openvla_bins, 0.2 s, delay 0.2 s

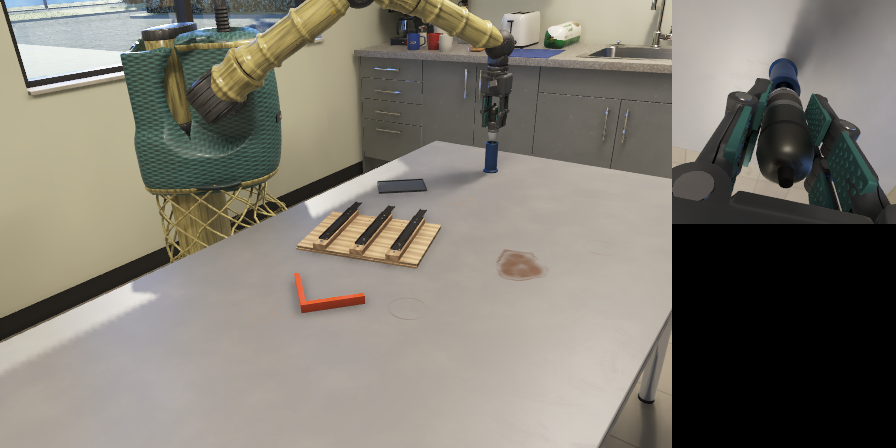R 500 -326 1692, 6 90 44, -75 -25 61, 33. Base. Camera 1374, -6 -91 -42

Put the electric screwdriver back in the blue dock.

128 129 128 128 128 128 53 128 128 128
